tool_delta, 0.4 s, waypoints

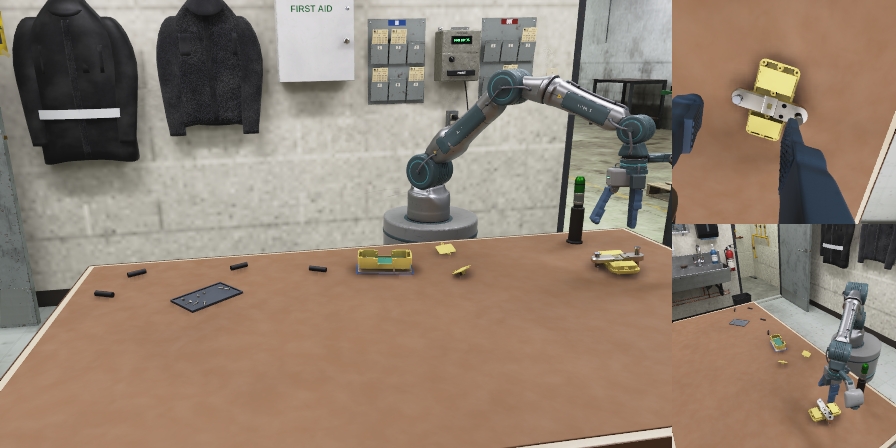R 776 427 1405, 2 100 -8, 99 -3 -11, 79. Base. Camera 550, -1 28 96, 100 2 0

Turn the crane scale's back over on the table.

R548513590488474496500 B500500500
